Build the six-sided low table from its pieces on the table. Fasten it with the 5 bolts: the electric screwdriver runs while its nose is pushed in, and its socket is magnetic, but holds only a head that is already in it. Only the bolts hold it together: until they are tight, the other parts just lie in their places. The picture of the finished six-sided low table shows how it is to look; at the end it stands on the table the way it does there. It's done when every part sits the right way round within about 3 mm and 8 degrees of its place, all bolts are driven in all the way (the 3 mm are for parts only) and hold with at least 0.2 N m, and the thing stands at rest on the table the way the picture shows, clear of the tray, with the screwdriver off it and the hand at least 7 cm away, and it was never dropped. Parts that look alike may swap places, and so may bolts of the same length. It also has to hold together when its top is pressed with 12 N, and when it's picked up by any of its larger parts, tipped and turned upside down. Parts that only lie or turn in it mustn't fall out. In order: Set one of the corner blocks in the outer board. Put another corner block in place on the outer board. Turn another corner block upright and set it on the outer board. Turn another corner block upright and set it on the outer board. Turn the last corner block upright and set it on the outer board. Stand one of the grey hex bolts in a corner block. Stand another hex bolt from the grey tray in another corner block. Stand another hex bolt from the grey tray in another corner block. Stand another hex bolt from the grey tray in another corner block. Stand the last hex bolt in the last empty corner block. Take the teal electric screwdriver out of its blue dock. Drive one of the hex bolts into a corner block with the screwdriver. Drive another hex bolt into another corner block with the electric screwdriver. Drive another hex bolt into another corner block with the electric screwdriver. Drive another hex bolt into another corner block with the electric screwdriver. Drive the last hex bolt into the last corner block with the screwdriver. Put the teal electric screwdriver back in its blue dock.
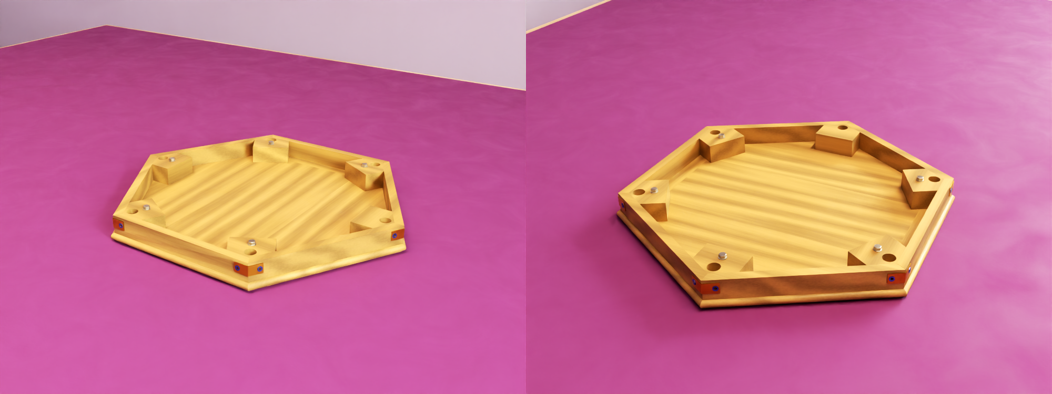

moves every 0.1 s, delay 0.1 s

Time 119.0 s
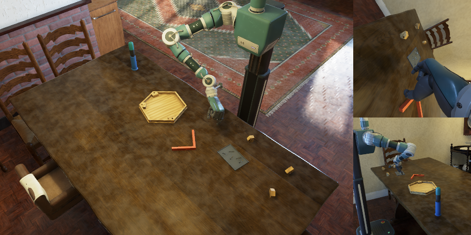C546 R544790520470591473568500426033t515514624i515580625m506544574r490541566l479539559e488706599

hold
hold
hold
hold
B498505500
B493515500
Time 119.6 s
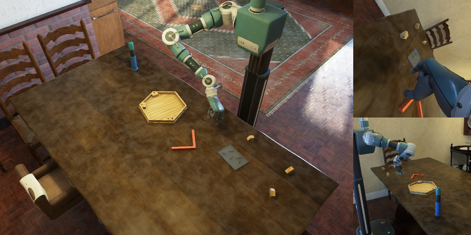C546 R544790519470591472568500426033t515514624i515580625m506544574r490541566l479539559e489706599

R503499499 B486528500
B480539500
B476548500
B473554500
B472557500
